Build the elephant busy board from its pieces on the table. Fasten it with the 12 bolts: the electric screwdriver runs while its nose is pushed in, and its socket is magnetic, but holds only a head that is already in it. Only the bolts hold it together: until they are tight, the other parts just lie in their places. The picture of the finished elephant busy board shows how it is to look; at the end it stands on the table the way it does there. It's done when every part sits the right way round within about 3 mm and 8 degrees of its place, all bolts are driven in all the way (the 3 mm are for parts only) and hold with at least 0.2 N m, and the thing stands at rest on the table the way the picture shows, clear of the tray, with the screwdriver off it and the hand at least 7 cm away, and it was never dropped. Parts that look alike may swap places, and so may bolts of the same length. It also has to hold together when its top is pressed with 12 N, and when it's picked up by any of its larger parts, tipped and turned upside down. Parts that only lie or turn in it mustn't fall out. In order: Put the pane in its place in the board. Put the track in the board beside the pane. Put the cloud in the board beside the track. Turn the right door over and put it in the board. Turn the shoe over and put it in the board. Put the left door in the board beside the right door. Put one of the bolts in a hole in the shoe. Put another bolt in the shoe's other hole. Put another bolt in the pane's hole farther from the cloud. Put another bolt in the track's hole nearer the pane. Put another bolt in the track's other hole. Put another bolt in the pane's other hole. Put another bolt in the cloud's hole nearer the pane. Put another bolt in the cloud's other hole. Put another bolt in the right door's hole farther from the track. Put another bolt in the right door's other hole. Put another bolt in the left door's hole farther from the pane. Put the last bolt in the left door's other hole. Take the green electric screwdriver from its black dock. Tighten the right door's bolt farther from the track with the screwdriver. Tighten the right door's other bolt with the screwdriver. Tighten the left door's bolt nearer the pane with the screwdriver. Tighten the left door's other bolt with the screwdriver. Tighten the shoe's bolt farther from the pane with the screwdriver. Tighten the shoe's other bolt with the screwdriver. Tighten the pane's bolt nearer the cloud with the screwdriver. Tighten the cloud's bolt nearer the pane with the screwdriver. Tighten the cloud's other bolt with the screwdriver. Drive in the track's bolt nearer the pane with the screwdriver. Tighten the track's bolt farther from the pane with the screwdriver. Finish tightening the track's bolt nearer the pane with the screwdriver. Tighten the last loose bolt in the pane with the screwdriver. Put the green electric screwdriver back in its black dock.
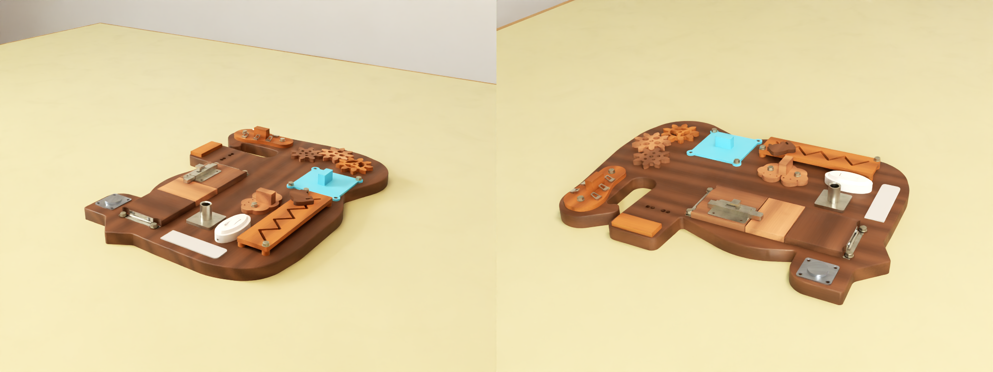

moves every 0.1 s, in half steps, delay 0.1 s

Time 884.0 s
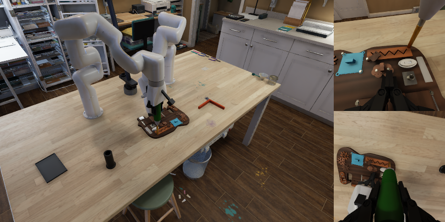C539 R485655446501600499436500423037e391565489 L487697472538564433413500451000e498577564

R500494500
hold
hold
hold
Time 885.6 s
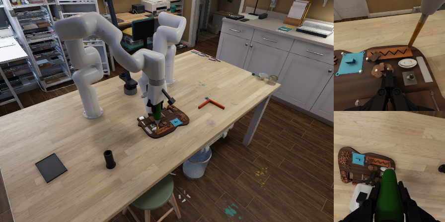C539 R486654446500600500436500423037e391565489 L487697472538564433413500451000e498577564

hold
hold
hold
hold
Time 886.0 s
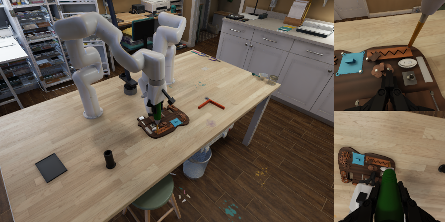C539 R486654446500600500436500423037e391565489 L487697472538564433413500451000e498577564

hold
hold
hold
hold
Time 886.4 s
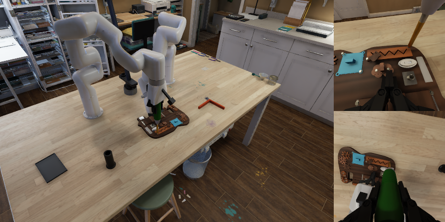C539 R486654446500600500436500423037e391565489 L487697472538564433413500451000e498577564

hold
hold
hold
hold
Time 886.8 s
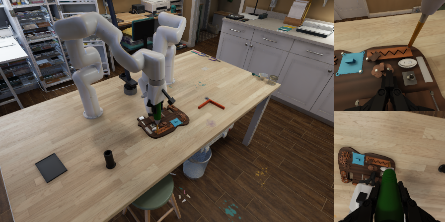C539 R486654446500600500436500423037e391565489 L487697472538564433413500451000e498577564

hold
hold
hold
hold
